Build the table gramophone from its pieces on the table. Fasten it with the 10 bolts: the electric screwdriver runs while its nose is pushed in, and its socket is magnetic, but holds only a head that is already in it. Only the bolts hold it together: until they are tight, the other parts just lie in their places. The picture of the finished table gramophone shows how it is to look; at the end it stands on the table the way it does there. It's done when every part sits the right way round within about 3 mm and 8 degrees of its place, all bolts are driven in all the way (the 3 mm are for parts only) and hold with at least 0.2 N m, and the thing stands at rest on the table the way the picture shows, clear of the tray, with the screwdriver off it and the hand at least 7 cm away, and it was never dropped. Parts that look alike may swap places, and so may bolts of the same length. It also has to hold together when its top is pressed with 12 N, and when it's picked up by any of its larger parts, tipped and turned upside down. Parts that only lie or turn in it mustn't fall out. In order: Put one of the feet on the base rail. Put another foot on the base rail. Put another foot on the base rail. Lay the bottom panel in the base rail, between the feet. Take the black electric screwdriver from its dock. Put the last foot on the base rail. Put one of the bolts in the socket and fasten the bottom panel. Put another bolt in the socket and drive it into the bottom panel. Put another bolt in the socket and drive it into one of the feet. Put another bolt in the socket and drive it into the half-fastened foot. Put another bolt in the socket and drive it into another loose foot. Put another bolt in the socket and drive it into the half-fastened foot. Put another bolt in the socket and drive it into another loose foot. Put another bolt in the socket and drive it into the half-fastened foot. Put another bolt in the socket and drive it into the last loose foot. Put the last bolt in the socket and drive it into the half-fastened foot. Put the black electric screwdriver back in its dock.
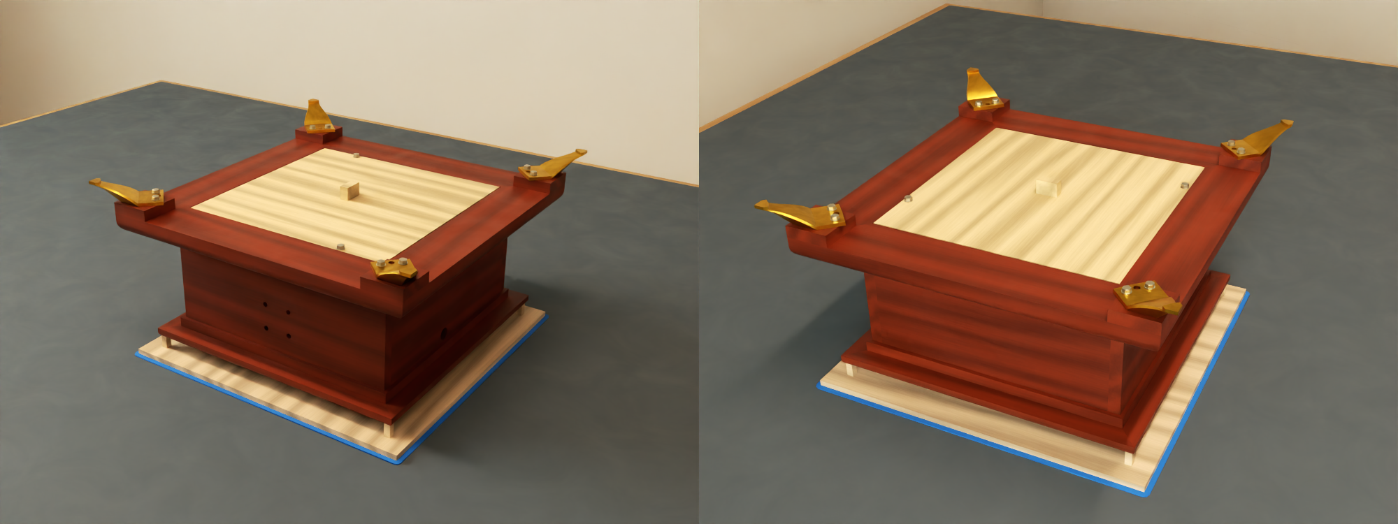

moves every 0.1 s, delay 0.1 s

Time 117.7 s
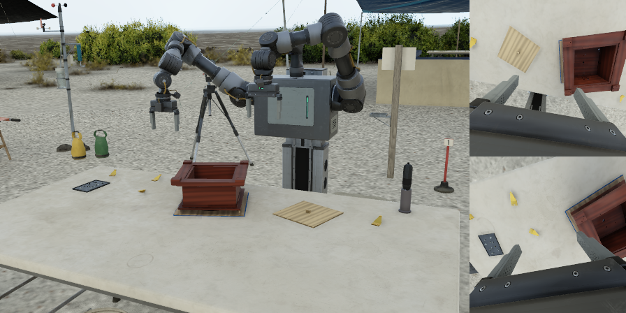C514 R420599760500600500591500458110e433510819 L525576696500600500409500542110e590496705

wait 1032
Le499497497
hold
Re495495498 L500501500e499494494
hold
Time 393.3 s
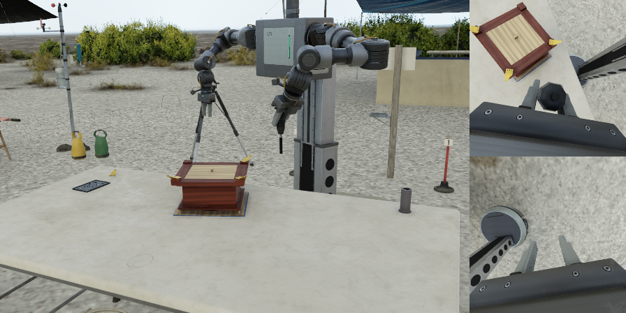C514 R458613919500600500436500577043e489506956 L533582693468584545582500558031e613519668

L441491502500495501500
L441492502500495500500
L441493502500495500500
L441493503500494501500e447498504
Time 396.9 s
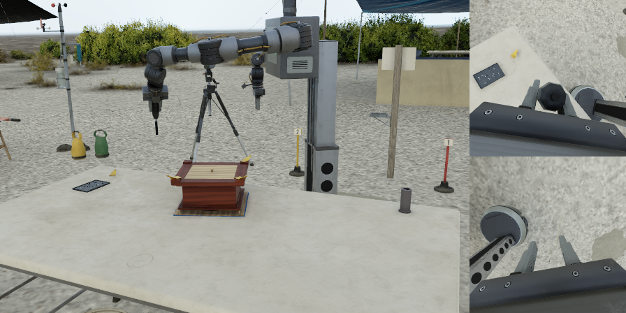C514 R542613973500600500498500600043e593503977 L403582801489582556598500519031e468515749

R494499498500498500500 L501497492500499500500 B500500432
R490500498 L501500487500498500500 B500500437
R486499498500497500500 L500498483500497500500 B500500446
R483499497500497500500 L500499478500497500500 B500500455
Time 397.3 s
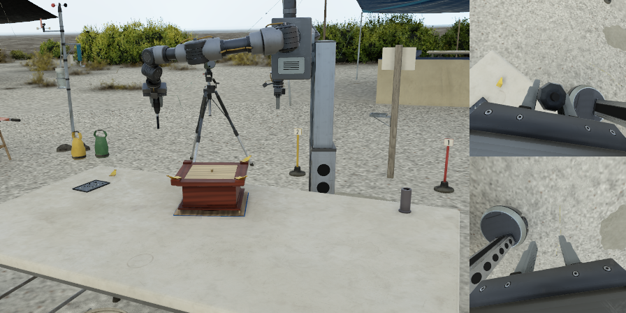C514 R570613977500600500516500599043e619503973 L402582833499582557600501501031e455516765

R479499497500496500500 L500499474500496500500 B500500465
R476499497501495500500 L499499471500496500500 B500500474
R474499498501495500500 L498500469500495500500 B500500486
R472499498500495500500 L498499467501495500500 B502500496
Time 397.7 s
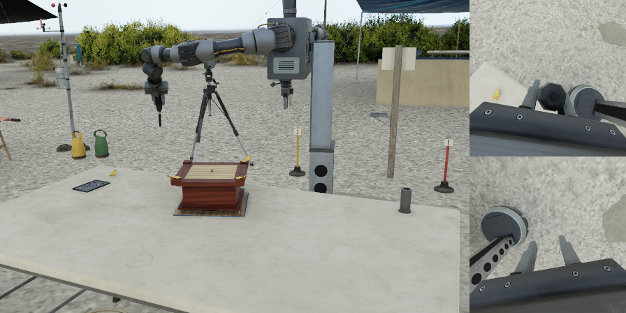C514 R576613976500600500520500598043e623504974 L403582840501582557600501497031e451518763

R474500499500495500500 L499500469501495499500 B508500501
R480500499500496500500 L499499476 B517500501
R487500499 L497500488500498499500 B528500500
R492501501 L496501497 B537500500
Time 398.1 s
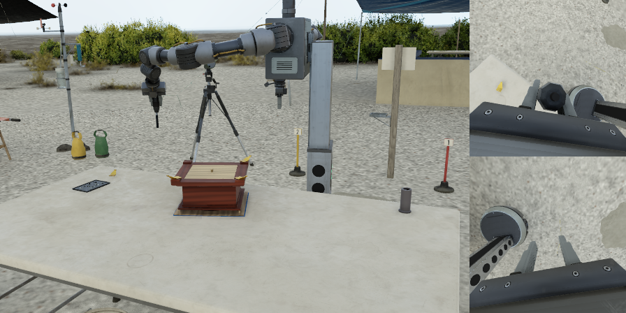C514 R563612977499600500515500599043e609505979 L398581831498582558600500502031e445520755

L497502501 B546500500
B553500500
B559500500
B563500500
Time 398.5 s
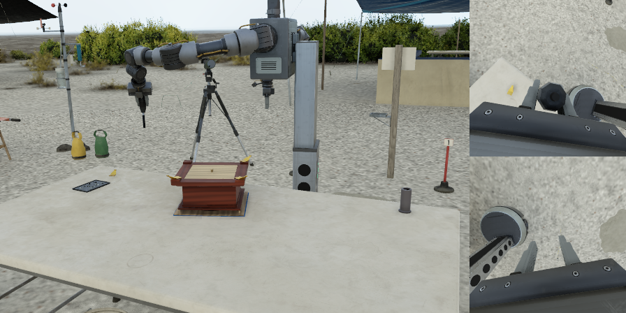C514 R542613982499600500514500599043e587505985 L377582836498582557600500503031e424520760

B566500500
B568500500
B570500500
B568500500
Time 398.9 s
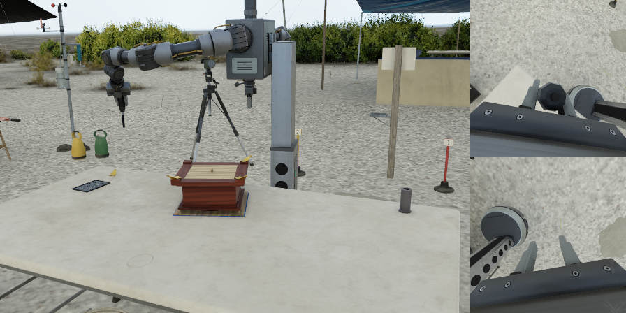C514 R514613989499600500514500599043e558505991 L349582842498582558600500503031e395520767

B566500500
B561500500
B556500500
B549500500
